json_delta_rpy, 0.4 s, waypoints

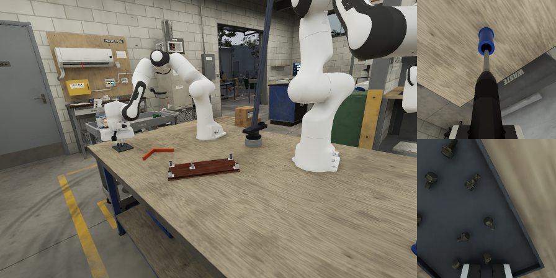R 550 -685 777, 0 0 -100, 86 -51 0, 10. L 355 717 1048, 16 18 -97, -74 67 0, 28. Camera 923 667 1168, -62 -72 -30, -74 67 -7

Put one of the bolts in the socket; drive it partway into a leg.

{"right": {"position": {"x": 1.7, "y": 2.4, "z": 0.2}}, "left": {"position": {"x": 0.0, "y": -0.2, "z": 0.9}, "grip": 0.00}}
